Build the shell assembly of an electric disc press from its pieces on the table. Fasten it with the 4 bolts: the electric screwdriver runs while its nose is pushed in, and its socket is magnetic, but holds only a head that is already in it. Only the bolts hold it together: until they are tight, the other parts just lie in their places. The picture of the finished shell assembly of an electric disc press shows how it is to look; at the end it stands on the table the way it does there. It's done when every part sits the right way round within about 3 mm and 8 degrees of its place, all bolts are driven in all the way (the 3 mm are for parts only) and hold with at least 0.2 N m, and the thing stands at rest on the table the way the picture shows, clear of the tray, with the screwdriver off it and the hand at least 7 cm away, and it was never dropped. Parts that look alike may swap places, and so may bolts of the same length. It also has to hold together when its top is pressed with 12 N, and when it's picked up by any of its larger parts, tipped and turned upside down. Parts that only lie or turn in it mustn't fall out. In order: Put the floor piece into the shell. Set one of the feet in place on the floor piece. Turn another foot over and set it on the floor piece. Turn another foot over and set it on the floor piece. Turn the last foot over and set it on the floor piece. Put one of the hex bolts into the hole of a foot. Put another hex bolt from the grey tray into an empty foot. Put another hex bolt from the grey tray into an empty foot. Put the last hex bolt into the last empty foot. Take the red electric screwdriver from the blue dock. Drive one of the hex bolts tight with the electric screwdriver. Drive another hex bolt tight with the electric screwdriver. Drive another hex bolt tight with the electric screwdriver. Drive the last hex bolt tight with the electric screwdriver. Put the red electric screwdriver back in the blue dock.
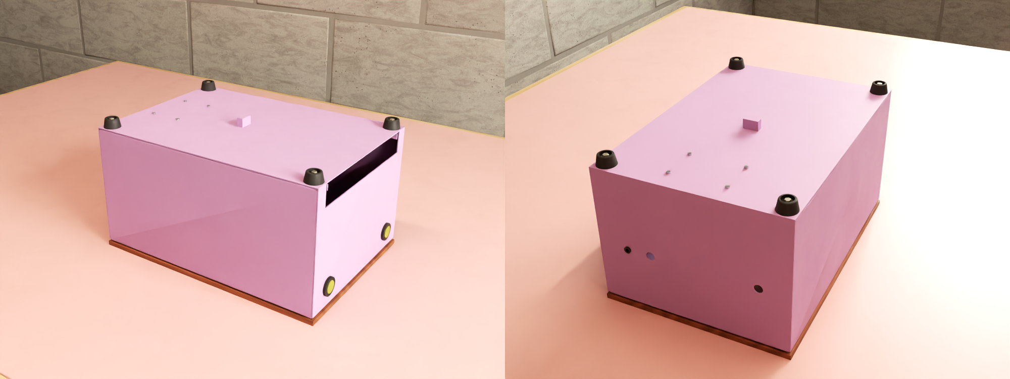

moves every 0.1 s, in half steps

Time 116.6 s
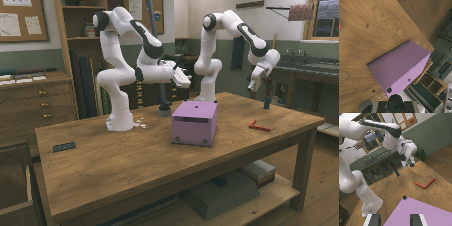C518 R526554577586508551542548423036e418483626 L615585607435566461476434428020e584485703

R546506523513502488500 L401452476484502527500
R531504516 L401452476484500527500
R518502512 L403452477484500527500
R507502505 L401454474484502527500
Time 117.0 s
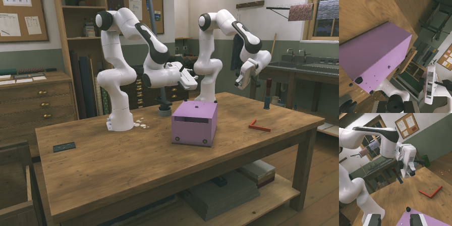C518 R533555580586501551544550425036e422483623 L594575602424548455490424436020e578484708

L403456475484500527500
R500500500 L403456477484500529500
L403458475482500529500
L405460475482500529500
